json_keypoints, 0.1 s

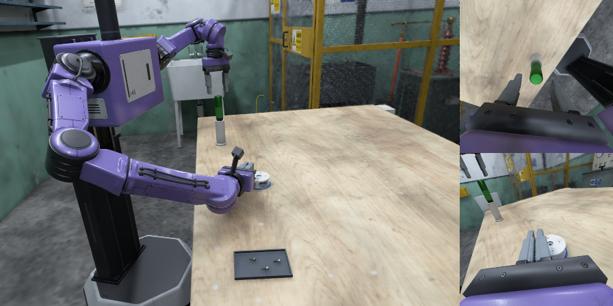R 514 -126 62, 15 98 -11, 99 -15 0, 6. L 334 213 227, 0 0 -100, -80 -60 0, 58. Camera 683 -969 469, -24 89 -38, 97 24 -5
{"right": {"points": [496.9, -244.1, 74.8, 501.6, -124.2, 61.8, 527.4, -128.0, 61.8]}, "left": {"points": [334.2, 213.1, 346.9, 303.0, 189.5, 227.0, 365.3, 235.8, 226.8]}}

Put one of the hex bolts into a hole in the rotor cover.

{"right": {"points": [510.8, -230.2, 73.2, 518.3, -110.7, 60.2, 538.3, -113.7, 60.1]}, "left": {"points": [334.3, 213.1, 346.9, 303.1, 189.5, 227.0, 365.4, 235.9, 226.8]}}
